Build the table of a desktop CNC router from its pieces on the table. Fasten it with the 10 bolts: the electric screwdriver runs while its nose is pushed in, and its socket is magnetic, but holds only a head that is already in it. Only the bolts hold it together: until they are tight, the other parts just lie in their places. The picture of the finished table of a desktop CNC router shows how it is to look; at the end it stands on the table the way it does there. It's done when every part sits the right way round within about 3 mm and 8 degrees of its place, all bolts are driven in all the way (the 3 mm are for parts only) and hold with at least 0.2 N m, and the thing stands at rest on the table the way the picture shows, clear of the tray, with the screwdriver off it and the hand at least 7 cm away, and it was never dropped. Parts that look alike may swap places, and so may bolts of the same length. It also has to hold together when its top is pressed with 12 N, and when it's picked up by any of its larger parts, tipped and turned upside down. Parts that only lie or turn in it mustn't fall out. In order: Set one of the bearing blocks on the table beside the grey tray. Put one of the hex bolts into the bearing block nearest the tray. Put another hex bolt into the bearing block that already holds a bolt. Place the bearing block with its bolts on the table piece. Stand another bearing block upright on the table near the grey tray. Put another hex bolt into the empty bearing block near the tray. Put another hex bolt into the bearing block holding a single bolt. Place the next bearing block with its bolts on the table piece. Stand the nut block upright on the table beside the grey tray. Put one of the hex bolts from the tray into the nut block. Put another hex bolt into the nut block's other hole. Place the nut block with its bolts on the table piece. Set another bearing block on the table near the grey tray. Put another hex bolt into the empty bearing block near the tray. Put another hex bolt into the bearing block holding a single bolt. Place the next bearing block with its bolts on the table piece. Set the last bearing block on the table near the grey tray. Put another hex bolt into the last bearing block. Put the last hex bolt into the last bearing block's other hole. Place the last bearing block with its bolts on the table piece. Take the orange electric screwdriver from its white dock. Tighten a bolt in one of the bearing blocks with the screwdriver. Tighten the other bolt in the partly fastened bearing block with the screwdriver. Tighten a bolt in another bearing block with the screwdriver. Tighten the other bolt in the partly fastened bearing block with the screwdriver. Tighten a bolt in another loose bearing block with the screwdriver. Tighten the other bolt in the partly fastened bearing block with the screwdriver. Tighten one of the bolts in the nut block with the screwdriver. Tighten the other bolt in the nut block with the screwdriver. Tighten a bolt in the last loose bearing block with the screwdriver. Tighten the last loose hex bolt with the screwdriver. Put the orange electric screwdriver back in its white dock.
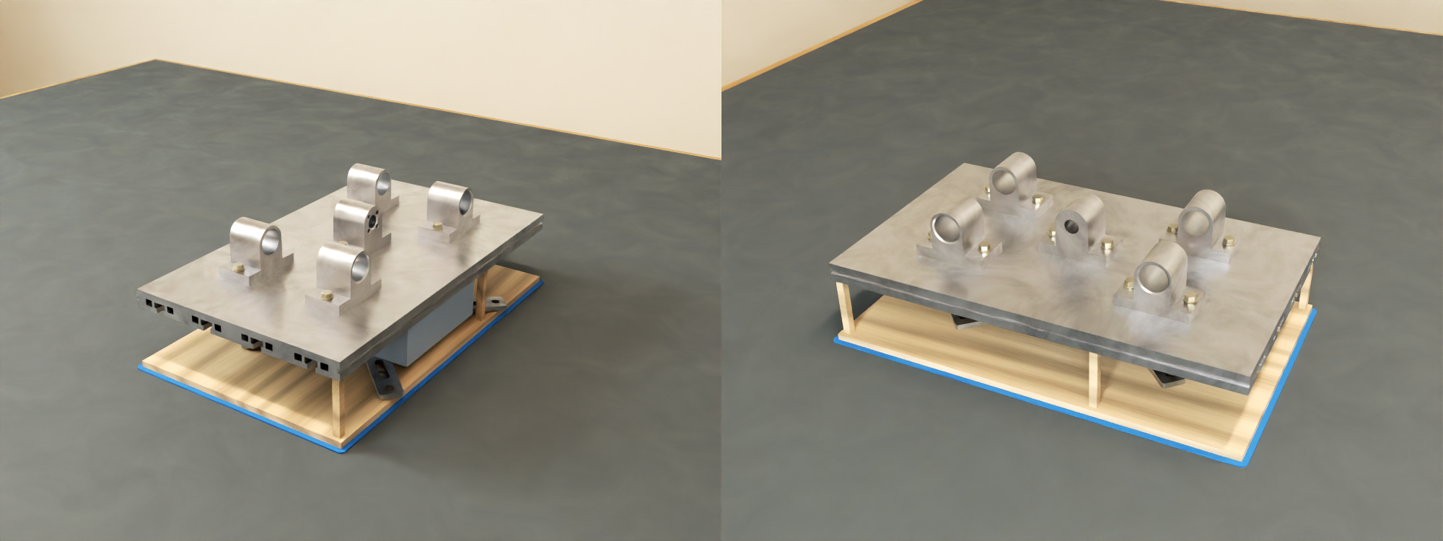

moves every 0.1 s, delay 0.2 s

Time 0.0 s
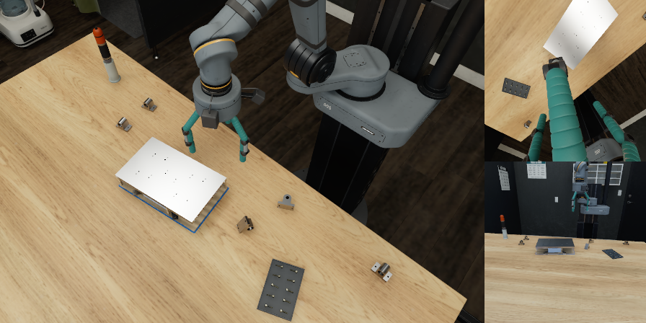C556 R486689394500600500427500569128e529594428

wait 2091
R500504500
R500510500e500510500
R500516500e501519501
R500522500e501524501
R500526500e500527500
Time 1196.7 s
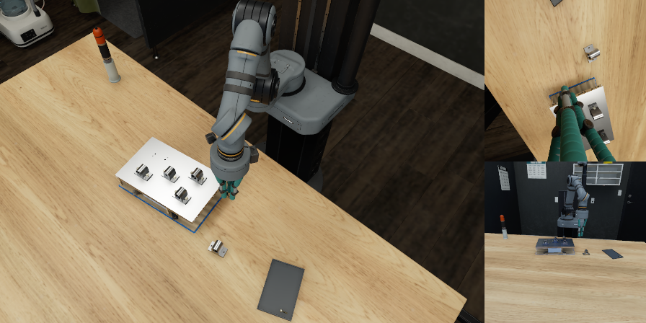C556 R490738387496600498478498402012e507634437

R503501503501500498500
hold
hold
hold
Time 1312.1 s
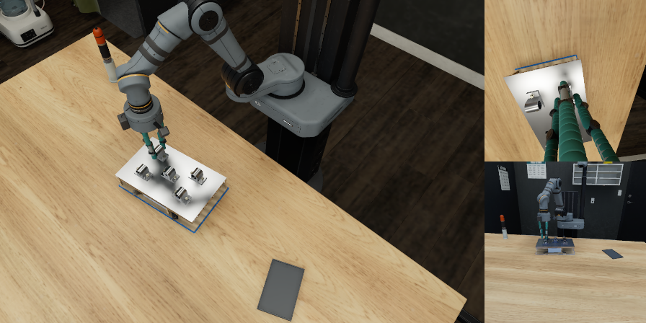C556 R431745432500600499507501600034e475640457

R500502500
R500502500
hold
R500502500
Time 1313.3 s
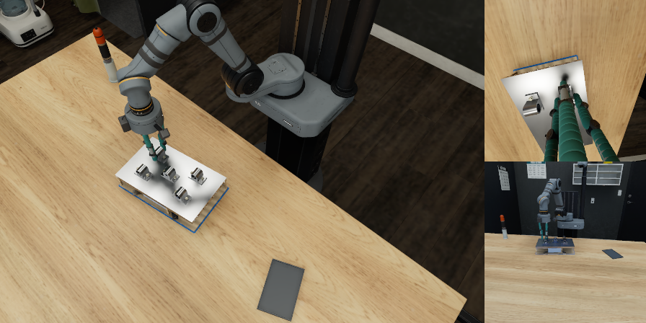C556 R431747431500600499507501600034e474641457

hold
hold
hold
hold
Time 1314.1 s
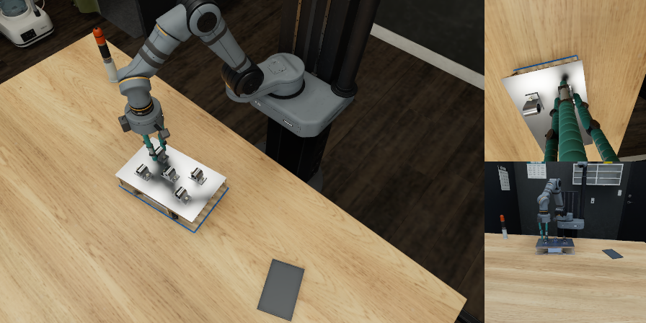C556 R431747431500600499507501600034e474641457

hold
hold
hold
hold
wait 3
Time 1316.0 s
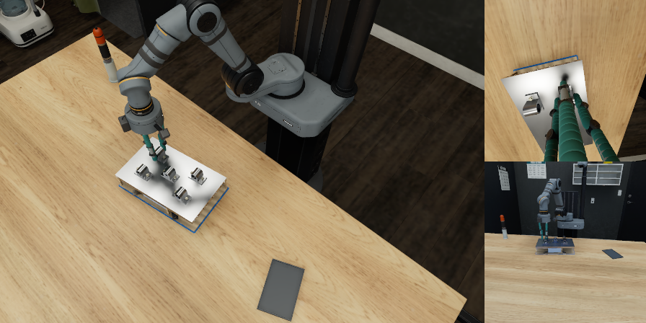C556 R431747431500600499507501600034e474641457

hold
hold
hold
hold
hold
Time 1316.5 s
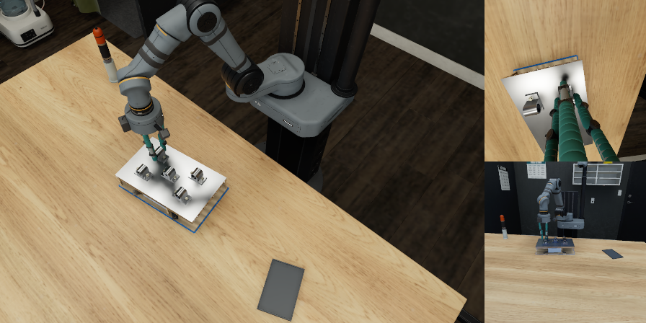C556 R431747431500600499507501600034e474641457

hold
hold
hold
hold
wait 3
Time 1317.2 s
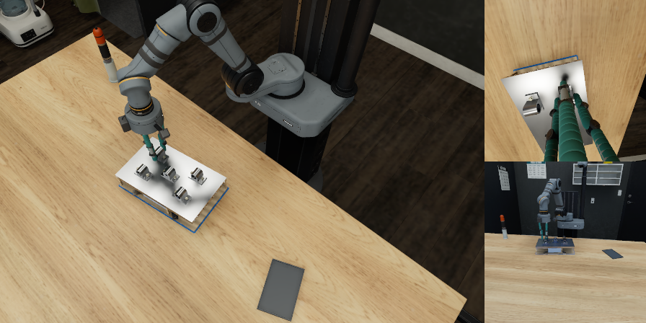C556 R431747431500600499507501600034e474641457

hold
hold
hold
hold
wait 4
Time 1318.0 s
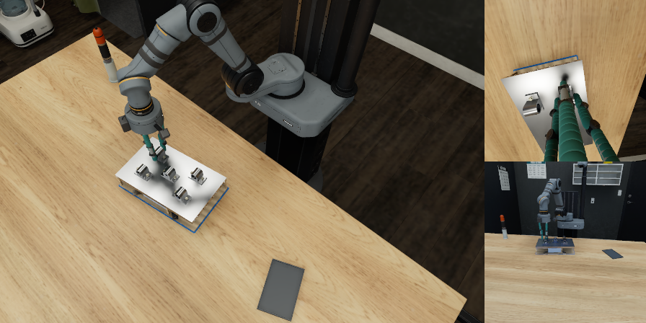C556 R431747431500600499507501600034e474641457

hold
hold
hold
hold
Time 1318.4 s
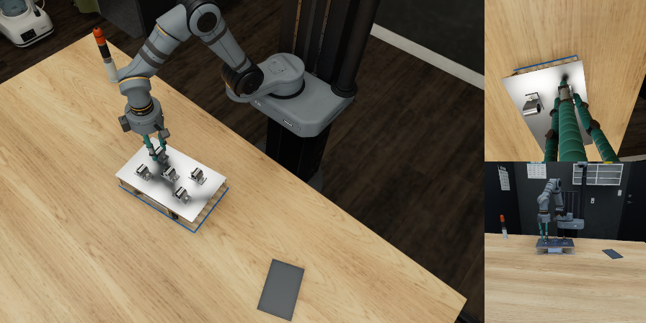C556 R431747431500600499507501600034e474641457

hold
hold
hold
hold
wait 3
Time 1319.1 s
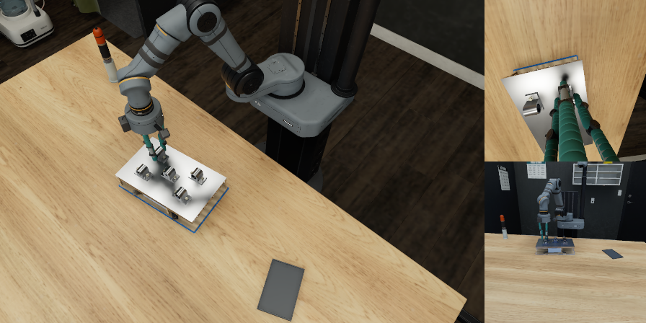C556 R431747431500600499507501600034e474641457

hold
hold
hold
hold
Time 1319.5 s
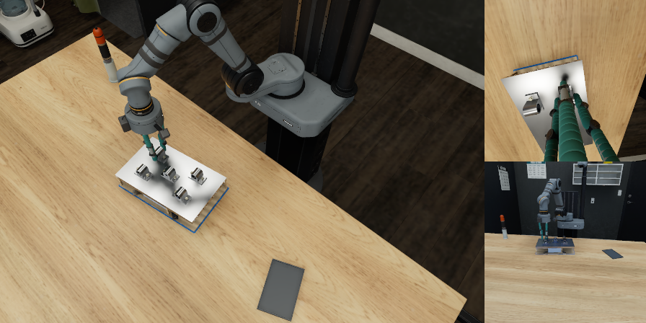C556 R431747431500600499507501600034e474641457

hold
hold
hold
hold
hold
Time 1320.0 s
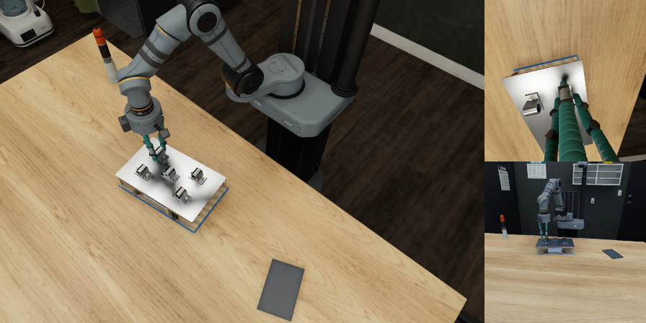C556 R431747431500600499507501600034e474641457

hold
hold
hold
hold
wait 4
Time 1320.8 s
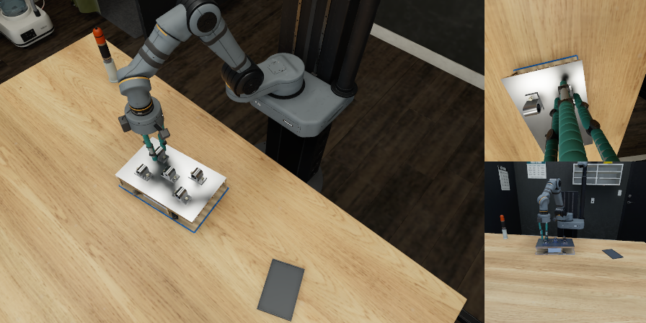C556 R431747431500600499507501600034e474641457

hold
hold
hold
hold
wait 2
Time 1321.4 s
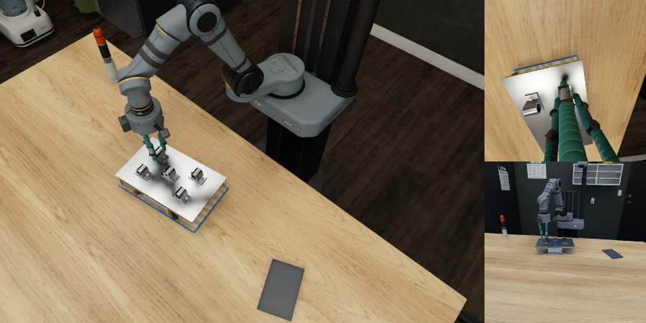C556 R431747431500600499507501600034e474641457

hold
hold
hold
hold
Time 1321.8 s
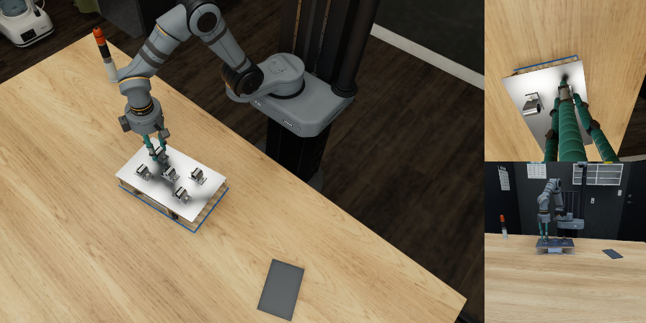C556 R431747431500600499507501600034e474641457

hold
hold
hold
hold
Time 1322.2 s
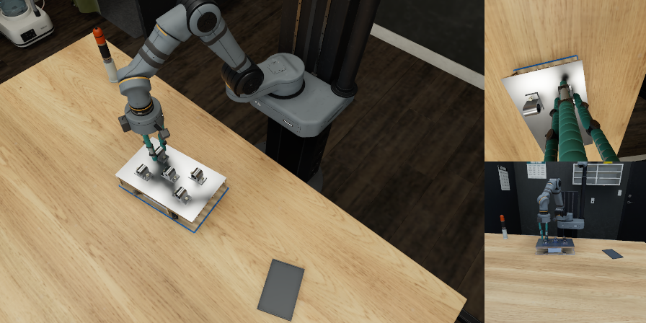C556 R431747431500600499507501600034e474641457

hold
hold
hold
hold
hold
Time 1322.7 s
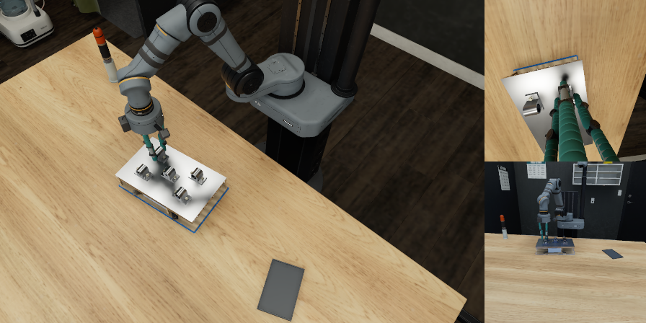C556 R431747431500600499507501600034e474641457

hold
hold
hold
hold
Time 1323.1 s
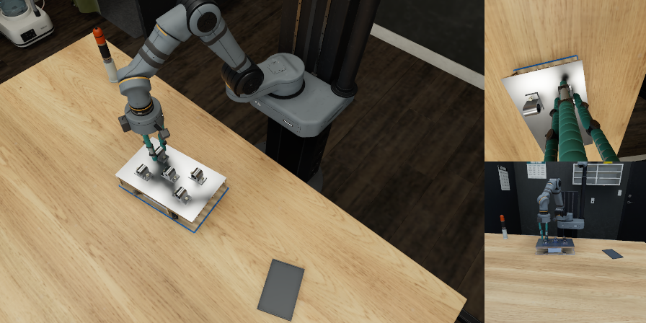C556 R431747431500600499507501600034e474641457

hold
hold
hold
hold
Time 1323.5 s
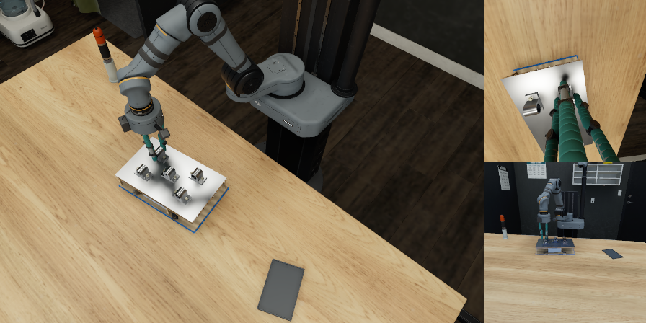C556 R431747431500600499507501600034e474641457

hold
hold
hold
hold
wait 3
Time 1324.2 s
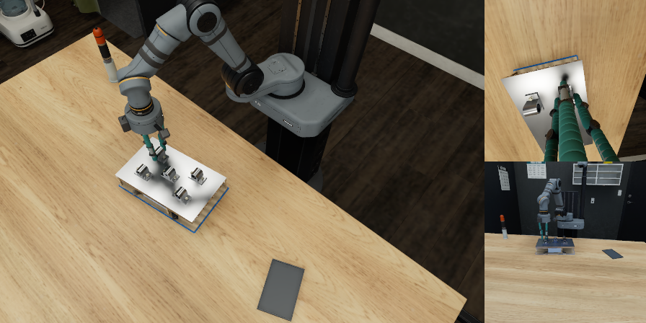C556 R431747431500600499507501600034e474641457

hold
hold
hold
hold
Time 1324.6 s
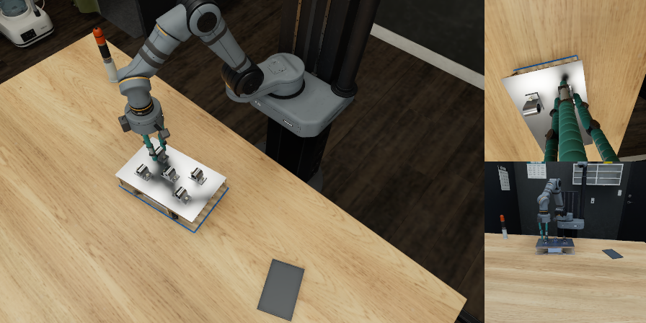C556 R431747431500600499507501600034e474641457

hold
hold
hold
hold
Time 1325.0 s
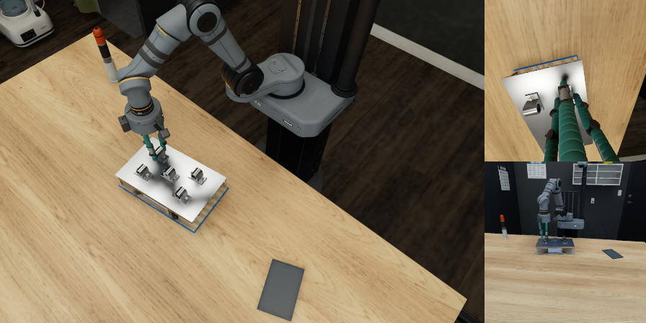C556 R431747431500600499507501600034e474641457

hold
hold
hold
hold
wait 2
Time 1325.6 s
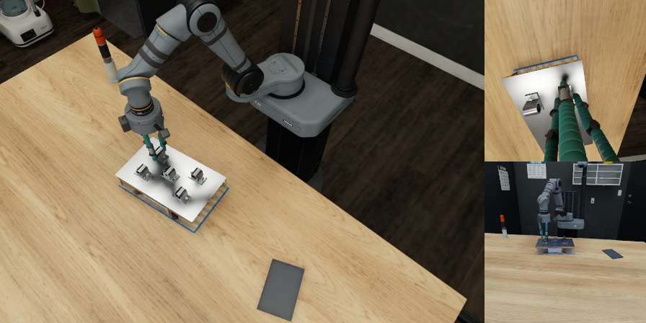C556 R431747431500600499507501600034e474641457

hold
hold
hold
hold
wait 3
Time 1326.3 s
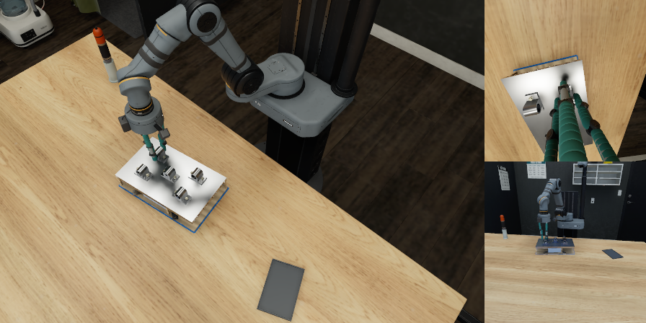C556 R431747431500600499507501600034e474641457

hold
hold
hold
hold
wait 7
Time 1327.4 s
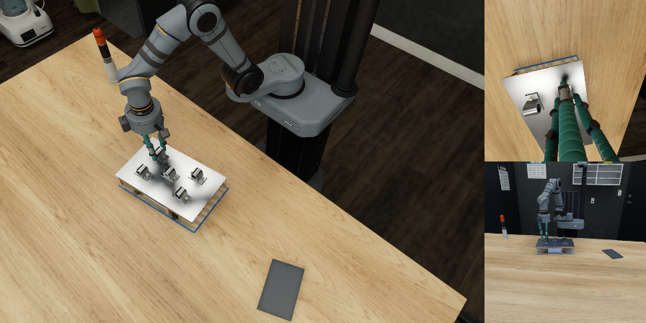C556 R431747431500600499507501600034e474641457

hold
hold
hold
hold
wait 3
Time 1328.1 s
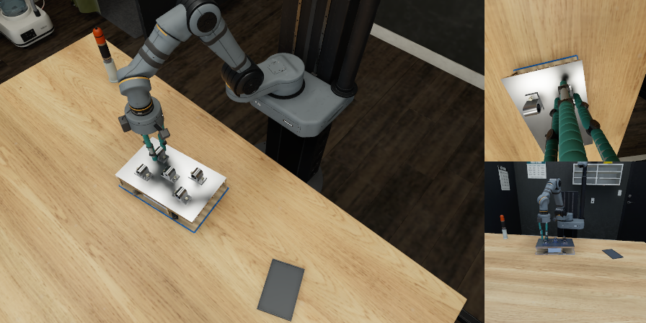C556 R431747431500600499507501600034e474641457

hold
hold
hold
hold
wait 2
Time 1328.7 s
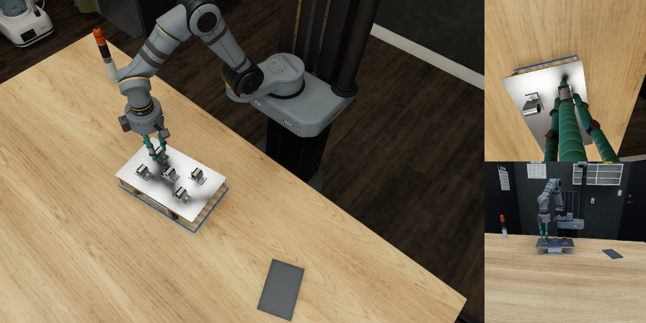C556 R431747431500600499507501600034e474641457

hold
hold
hold
hold
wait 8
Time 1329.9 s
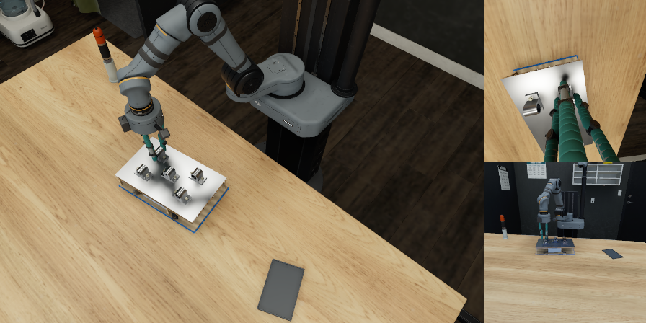C556 R431747431500600499507501600034e474641457

hold
hold
hold
hold
hold
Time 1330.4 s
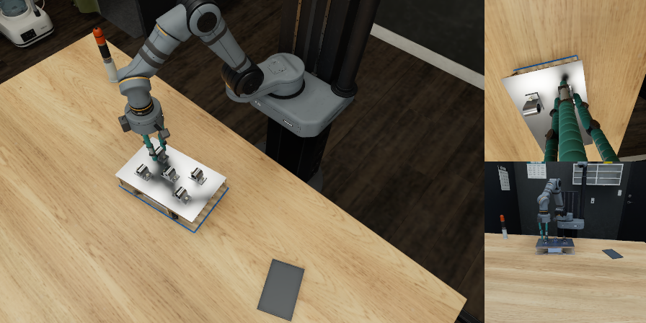C556 R431747431500600499507501600034e474641457

hold
hold
hold
hold
hold
